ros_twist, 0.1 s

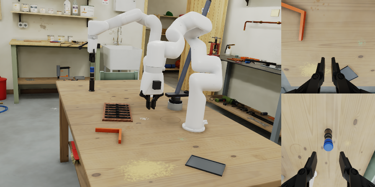R 471 -502 253, 1 0 -100, 0 -100 0, 52. L 380 429 192, 0 0 -100, -100 0 0, 15. Camera 873 1490 560, -37 -89 -27, -93 36 7

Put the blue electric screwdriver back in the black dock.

finished: true
